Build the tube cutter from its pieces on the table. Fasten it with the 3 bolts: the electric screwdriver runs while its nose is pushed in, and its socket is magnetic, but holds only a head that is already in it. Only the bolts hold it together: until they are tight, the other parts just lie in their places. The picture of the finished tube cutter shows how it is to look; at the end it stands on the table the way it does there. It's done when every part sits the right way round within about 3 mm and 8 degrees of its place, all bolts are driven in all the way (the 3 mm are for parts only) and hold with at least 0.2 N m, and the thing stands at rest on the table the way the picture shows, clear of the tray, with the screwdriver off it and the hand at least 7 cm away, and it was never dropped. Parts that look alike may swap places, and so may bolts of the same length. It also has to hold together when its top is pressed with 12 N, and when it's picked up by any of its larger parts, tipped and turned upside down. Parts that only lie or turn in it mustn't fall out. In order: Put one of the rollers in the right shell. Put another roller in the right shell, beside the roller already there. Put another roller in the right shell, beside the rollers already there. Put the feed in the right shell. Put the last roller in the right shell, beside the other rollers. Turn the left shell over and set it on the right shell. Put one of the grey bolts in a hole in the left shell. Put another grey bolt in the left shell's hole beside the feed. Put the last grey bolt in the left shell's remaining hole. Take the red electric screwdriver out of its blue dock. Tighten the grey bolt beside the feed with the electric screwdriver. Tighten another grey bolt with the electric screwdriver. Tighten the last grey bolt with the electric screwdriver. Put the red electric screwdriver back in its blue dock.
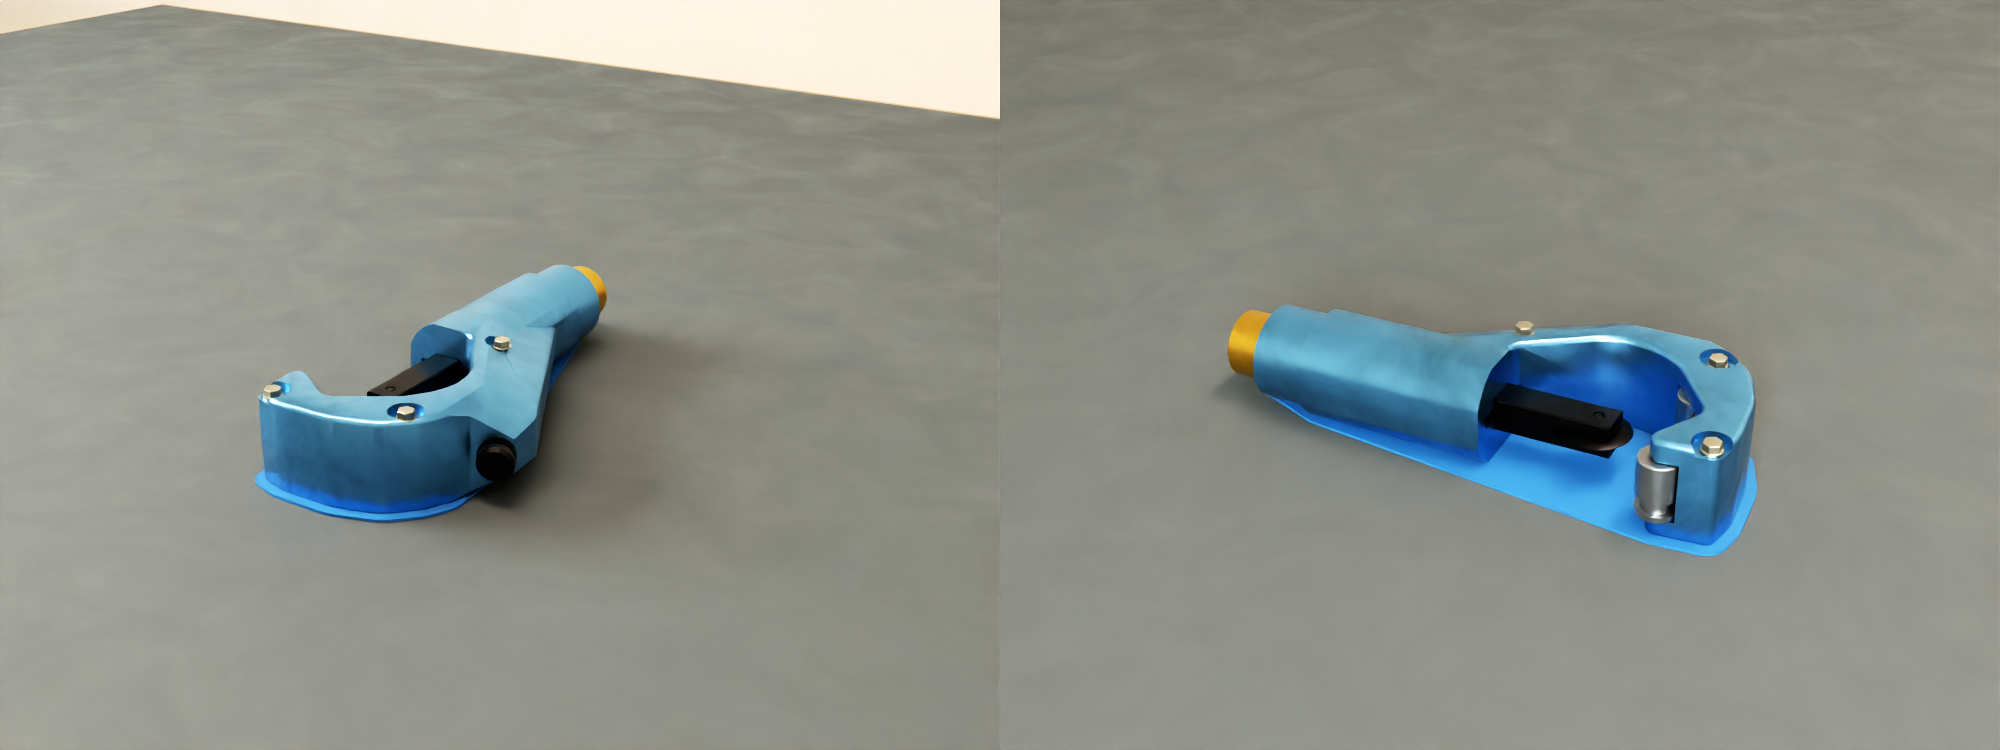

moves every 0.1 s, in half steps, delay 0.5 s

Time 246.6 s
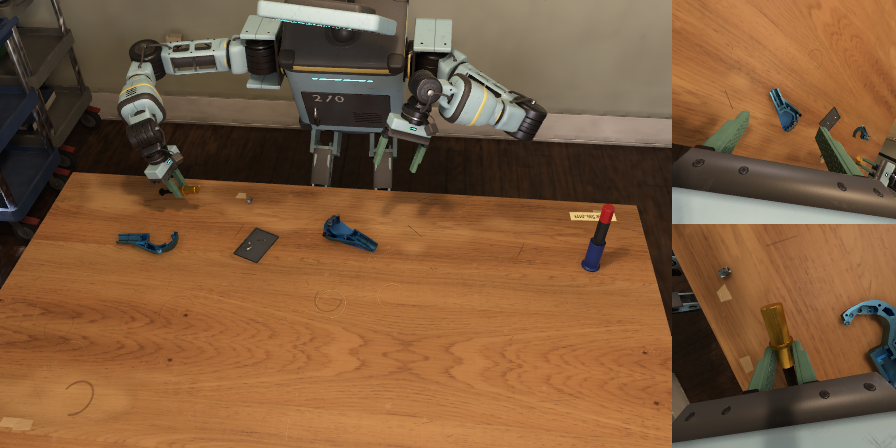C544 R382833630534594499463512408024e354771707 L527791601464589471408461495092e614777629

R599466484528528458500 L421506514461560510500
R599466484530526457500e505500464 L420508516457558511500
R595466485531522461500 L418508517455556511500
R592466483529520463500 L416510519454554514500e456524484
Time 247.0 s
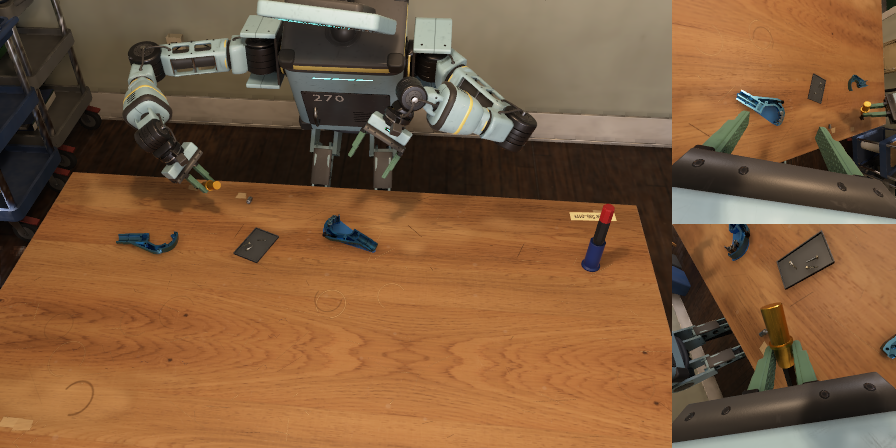C544 R406824626564577497446541426024e354770701 L507793605445580477424463554092e606784624

R591468484528516466500 L412512518452550514500
R585468485524512469500e512506457 L408512519452548514500
R571472486520510476500 L417514515462538512500
R557482488517506482500 L434518507473524510500
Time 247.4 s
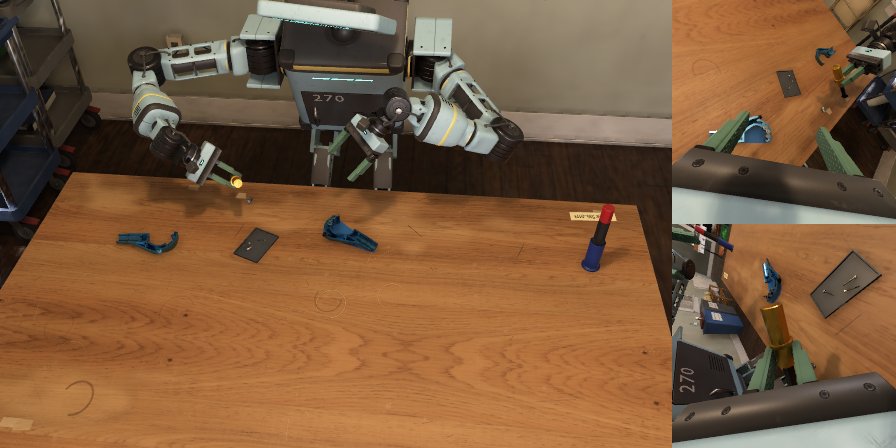C544 R425818623582557497450568447024e355770696 L492794608432571482455479587092e599788621

R539488492512504487500 L456518503485512505500
R524492495505502493500 L473514499
R512496498501502496500 L487508498
R506498499502502498500 L496504501
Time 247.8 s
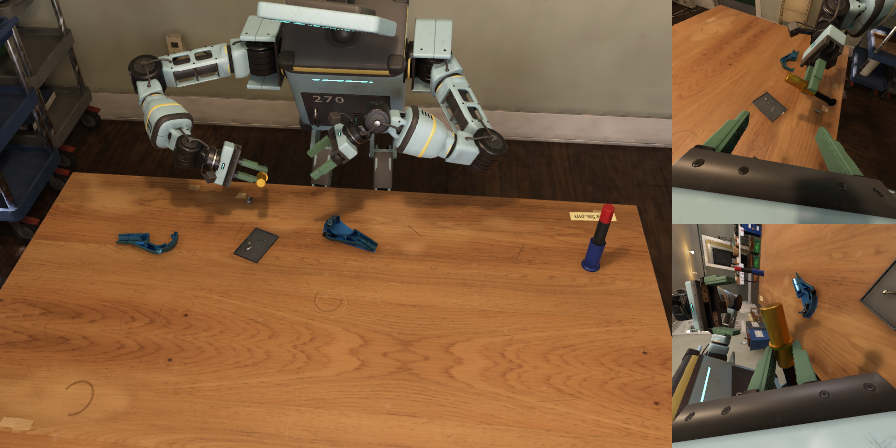C544 R447809619594534496467590471024e358772685 L470797613419557489497514599092e585795618

L498502500
hold
hold
hold
